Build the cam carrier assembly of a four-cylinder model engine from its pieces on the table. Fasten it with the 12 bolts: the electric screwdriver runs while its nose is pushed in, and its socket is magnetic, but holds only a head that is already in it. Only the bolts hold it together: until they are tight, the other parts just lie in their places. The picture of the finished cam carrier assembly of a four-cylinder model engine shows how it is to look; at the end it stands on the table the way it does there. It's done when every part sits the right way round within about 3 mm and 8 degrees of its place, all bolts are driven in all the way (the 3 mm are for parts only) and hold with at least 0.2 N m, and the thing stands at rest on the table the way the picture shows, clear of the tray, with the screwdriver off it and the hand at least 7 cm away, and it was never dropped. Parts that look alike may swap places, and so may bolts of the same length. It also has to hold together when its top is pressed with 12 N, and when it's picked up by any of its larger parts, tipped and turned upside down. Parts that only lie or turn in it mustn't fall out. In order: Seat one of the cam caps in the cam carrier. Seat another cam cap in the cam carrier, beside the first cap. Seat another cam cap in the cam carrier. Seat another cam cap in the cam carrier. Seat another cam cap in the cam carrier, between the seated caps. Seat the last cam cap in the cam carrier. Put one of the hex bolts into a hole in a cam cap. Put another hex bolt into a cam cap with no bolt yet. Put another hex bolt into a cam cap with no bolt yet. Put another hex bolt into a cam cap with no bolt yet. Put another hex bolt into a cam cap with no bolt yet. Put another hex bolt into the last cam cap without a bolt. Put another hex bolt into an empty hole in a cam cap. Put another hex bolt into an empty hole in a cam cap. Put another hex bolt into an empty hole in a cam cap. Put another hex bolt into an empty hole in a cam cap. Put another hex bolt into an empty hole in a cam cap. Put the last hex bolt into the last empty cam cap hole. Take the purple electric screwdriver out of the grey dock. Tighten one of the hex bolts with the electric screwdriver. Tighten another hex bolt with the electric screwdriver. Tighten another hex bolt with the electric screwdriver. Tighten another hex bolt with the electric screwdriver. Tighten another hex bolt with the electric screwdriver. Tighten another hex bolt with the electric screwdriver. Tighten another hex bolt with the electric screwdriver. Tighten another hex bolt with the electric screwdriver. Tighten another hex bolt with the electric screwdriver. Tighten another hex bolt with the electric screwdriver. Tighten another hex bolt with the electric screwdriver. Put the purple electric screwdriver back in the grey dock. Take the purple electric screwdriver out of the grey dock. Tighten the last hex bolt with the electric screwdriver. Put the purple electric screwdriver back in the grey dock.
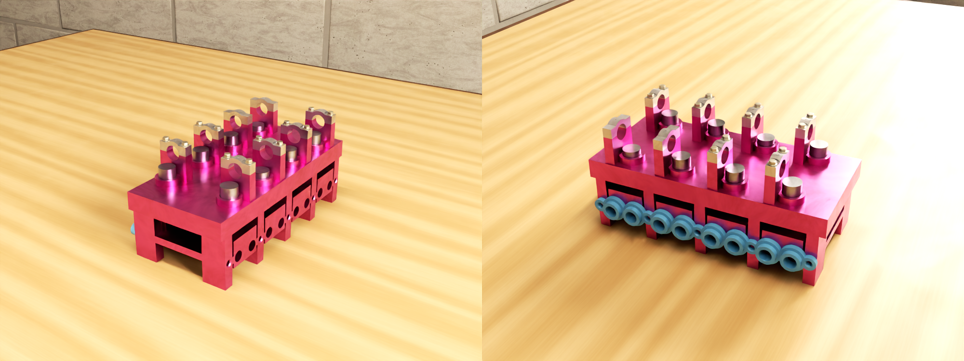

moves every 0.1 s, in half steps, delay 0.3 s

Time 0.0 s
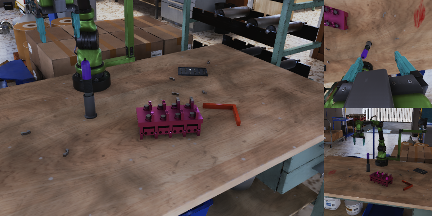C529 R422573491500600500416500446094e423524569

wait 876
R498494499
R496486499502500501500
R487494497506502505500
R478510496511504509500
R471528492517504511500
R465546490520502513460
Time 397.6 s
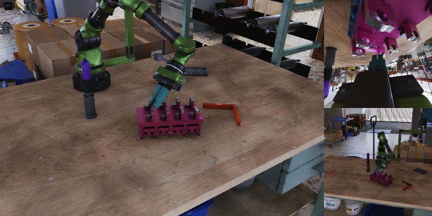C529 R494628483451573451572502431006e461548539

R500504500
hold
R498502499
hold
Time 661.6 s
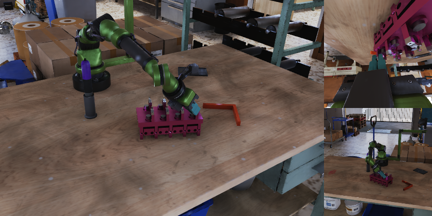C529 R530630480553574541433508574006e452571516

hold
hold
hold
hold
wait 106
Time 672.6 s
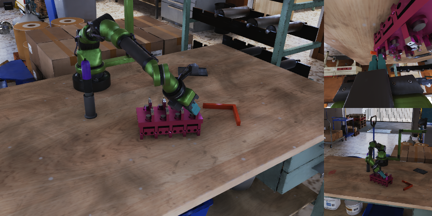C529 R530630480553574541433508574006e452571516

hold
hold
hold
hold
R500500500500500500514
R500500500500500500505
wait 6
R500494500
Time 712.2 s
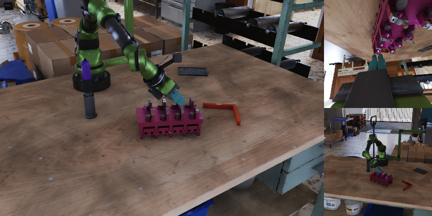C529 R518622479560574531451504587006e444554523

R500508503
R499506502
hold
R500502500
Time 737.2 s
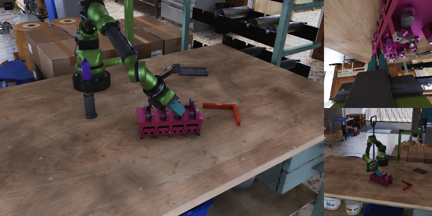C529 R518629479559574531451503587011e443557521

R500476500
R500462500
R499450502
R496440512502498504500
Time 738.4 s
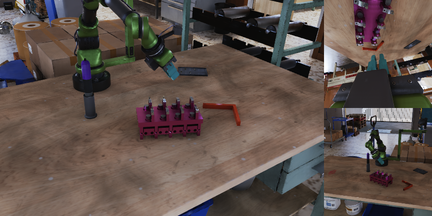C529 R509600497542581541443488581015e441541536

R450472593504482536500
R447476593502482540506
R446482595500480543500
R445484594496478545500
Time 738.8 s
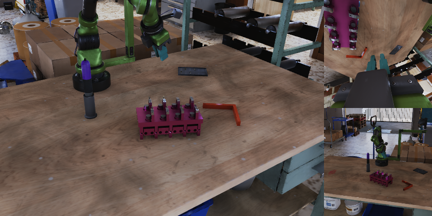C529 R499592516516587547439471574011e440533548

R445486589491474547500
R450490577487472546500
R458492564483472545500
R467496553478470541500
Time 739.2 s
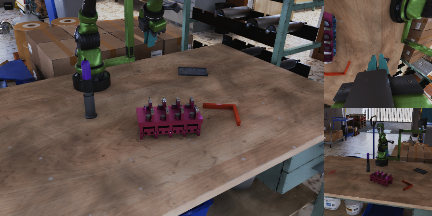C529 R487588536480588543441454566010e439528560

R476498544476466537500
R487500536475464532500
R499502527472464529500
R510504523472462526500
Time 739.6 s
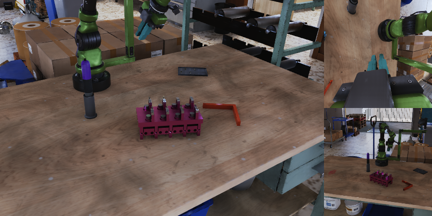C529 R479587548447582521442446561010e440527567

R521506522471460521500
R533508523471460515500
R544510524470458512500
R557514532471456508500
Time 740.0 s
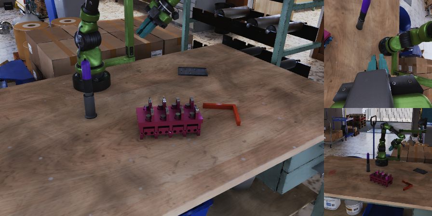C529 R481588554431571487435447555010e446528569

R563518539472456503500
R569526549474456500500e555522540
R574532555478456496500
R573536562483460492500
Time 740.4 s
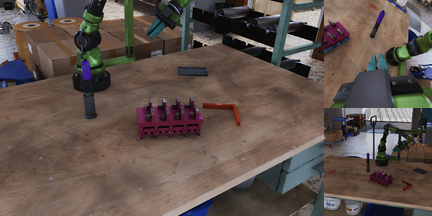C529 R493591561437560450422454543010e457532573

R568540566487464490500
R563544569491466488500
R557548573498470486500e546538523
R552552576502476484500
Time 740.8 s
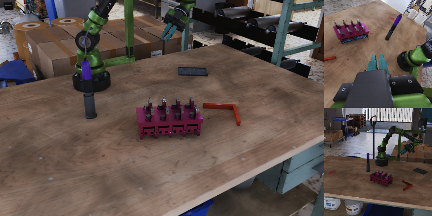C529 R508599574459553426410462523010e469538582

R547556580505480484500
R540562579510484485500
R535568575514488485500e545554510
R530574572517494485500e550564501
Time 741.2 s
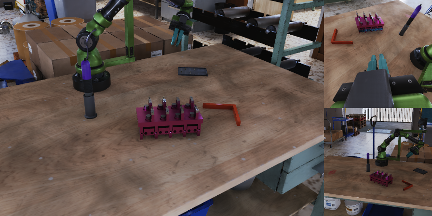C529 R519610591480556420404473505010e479547589

R525578568519500485500
R520584562521506486500
R517586554521508489500
R510578539516508492500e532564495
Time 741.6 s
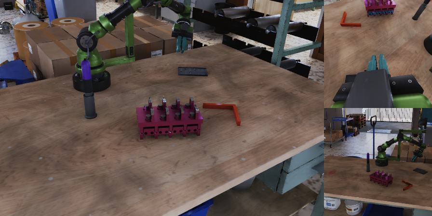C529 R526625607490566425401483498010e488560592

R507566523512508494500
R505552509508506496500
R502538504506504499500
R500526503
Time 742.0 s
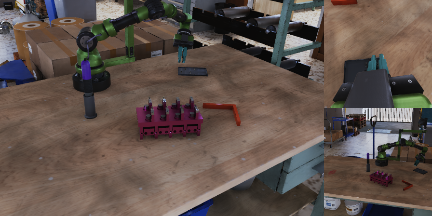C529 R528642616491574434401489502010e495573592

R500518500
R500510500
hold
hold
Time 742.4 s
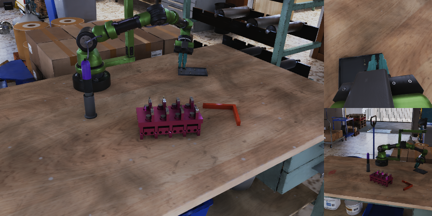C529 R528648617490576436401490503010e497578592

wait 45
R500502500500504500500
R500504500500508500500
R500504500500508500500
R498504499500506500500
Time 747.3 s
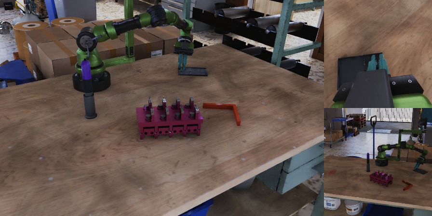C529 R528649617489576436401490504010e497578592

R498506499500506500500
R498508499
R500508500500502500500
R500508500
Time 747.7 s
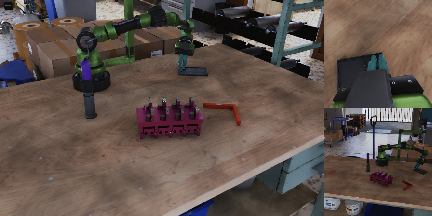C529 R528650617486576436401490509010e497579592

hold
R500502500
R500502500
hold
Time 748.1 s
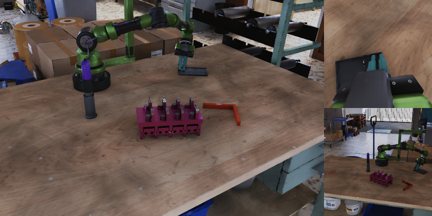C529 R528651617485576437401490510010e497580592

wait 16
R500502500500500500490
hold
hold
hold
hold
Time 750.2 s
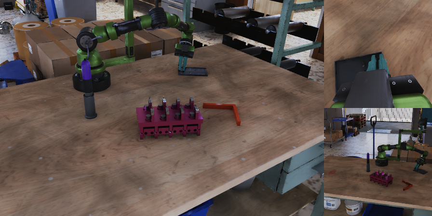C529 R528652617485576437401490510010e497581592

hold
hold
hold
hold
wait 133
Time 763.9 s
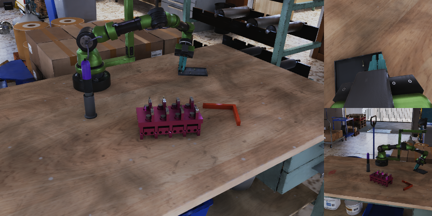C529 R528652617485576437401489510006e497580592

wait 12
R500498500
R500488500
R501474498
R501458496499502502500
R497448488498502503500
R493444474495502509500
R487444455492506517500
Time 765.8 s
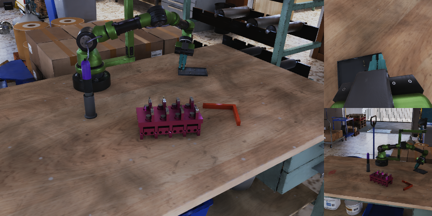C529 R528646616485576436401489511006e496577592

R483448434490510523500e486466482
R481456417489512530500
R480464406493516532500
R475470405497520533500
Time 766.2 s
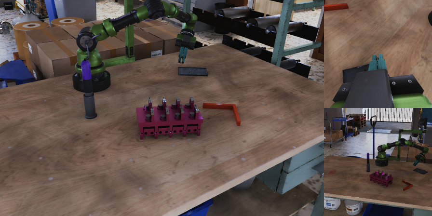C529 R526635607474570434403479515006e493568589

R473474405503520532500
R471474407507522531500
R469474407512524530500e485476468
R469472410517526526500e483474476
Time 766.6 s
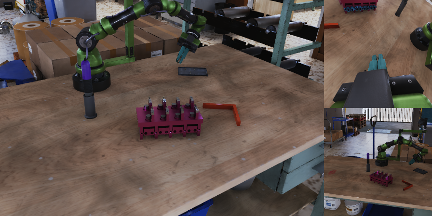C529 R521628587450560437414457528006e491562582

R468470411523528523500e482474478
R467472416528530517500e483478474
R467474416534530511500
R467476419538530507500
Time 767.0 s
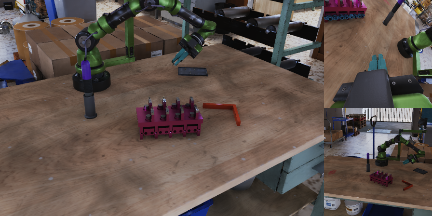C529 R514622567428554457431437536006e487557576

R468478421540530501500
R472480425541530494500
R474484429541528486500
R479488433540526481500
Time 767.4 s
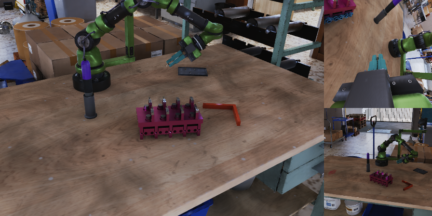C529 R507616549419558491443424531006e482554565

R484488436538524474500
R488490437536522470500
R494492437533522465500
R498494435530520462500
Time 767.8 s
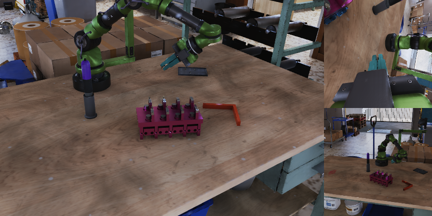C529 R502613532432567529435426519006e475553551

R500494434525518458500
R503494434522518456500
R503496431519518454500e454518442
R504498430516518454500
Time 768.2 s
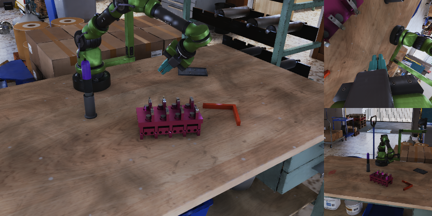C529 R502611520456574551420442515006e467554538

R506504431513518454500
R506512437509516456500
R503522444506514464500
R503530454502512471500
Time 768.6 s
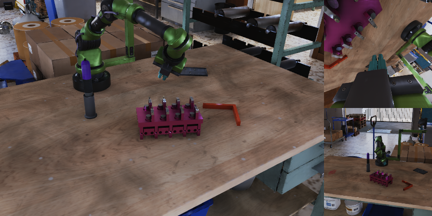C529 R503611505490576564407470521006e458559526

R502538471502508478500
R501542483500504487500
R499536492
R500528497
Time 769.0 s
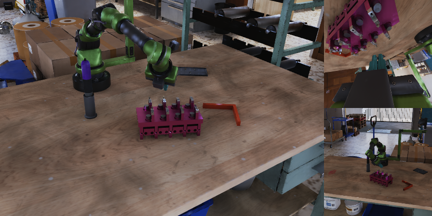C529 R504617495513573567405491528006e452564520

R500520500500500500500
R500514500
R500510500
R500508500
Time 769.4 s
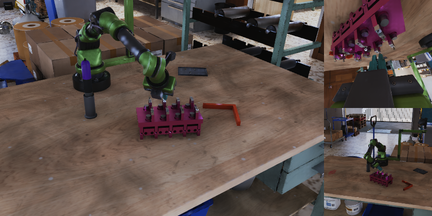C529 R504624494515573566405493529006e452566519

R500506500
hold
hold
hold
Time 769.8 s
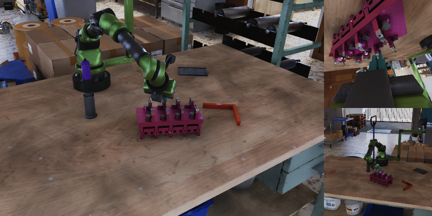C529 R504625494515573566405493529006e452566518

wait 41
R500502500
R500504497
R501506496
R500506497
R500506500
hold
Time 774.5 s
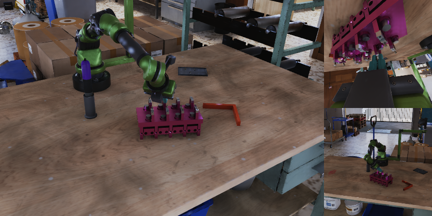C529 R503626493515573567405493529006e452567518

R500502500
hold
R500502500
hold
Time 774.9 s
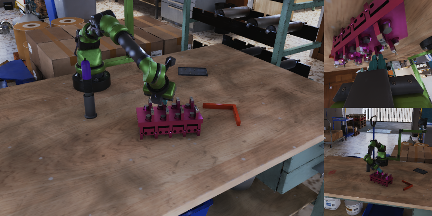C529 R504627493515573566405493529006e452567518

R500502500
R500502500
hold
R500502500
hold
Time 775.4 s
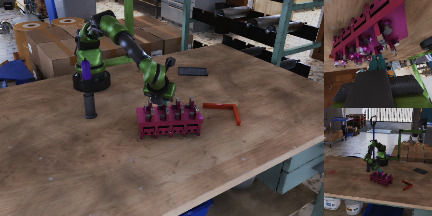C529 R504628493515573566405493529006e453568518

hold
hold
hold
hold
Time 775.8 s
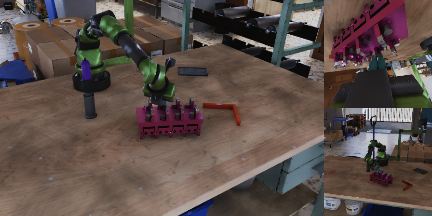C529 R504628493515573567405493529006e453568518

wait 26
R500502500
R500506500
R500508500
R500508500
hold
R500502500
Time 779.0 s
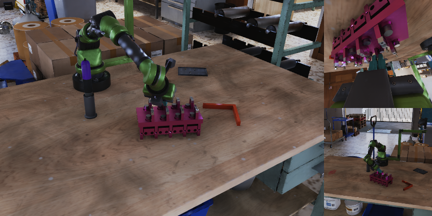C529 R504629493515573566405493529006e453568518

R500502500
hold
hold
hold
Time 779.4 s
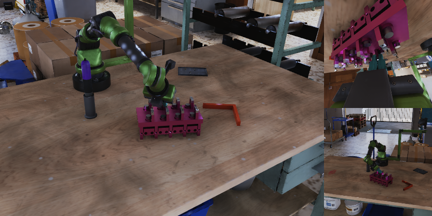C529 R504630493515573566405493529006e453568517

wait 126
R500502500500500500514
R500502500500500500506
hold
R500500500
hold
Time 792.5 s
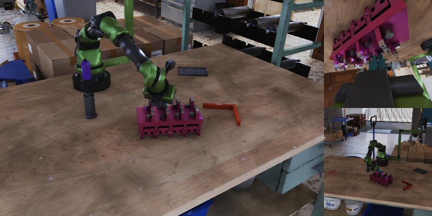C529 R504630493515573566405493529006e453568517

hold
R500496500
R500486500
R500474500
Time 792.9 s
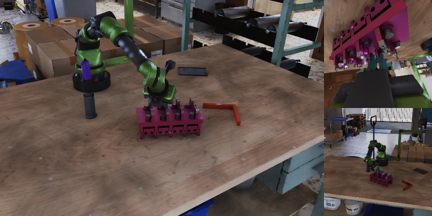C529 R504630493515573566405493529012e453568517

R500458500
R502448504500498500500
R506446512498494503500
R509446527495488506500
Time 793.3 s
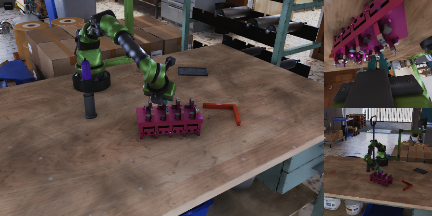C529 R503624493515573566405493529012e452566518

R514446547490476513500
R518446568485466519500
R517452579483460522500
R512458583480458525500
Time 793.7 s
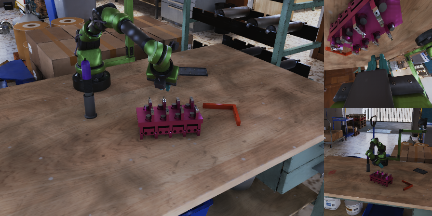C529 R506611501501578563402488517012e455561523

R504464582478458526500
R501470580476458524500
R497476576475458526500
R493478571473458527500
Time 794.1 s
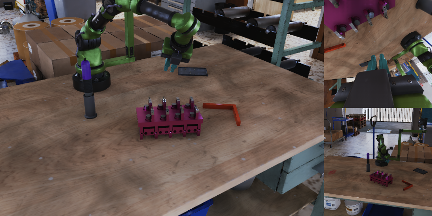C529 R508602519469584545405470490012e463551537

R488480564472460526500
R486482560470462525500
R487482556467464523500
R491482551464466523500
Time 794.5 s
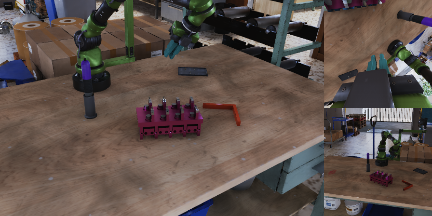C529 R506598532446582518417451472012e466543552

R493484545461468520500
R495488542459468516500
R501492541457470512500
R506496541456472511500
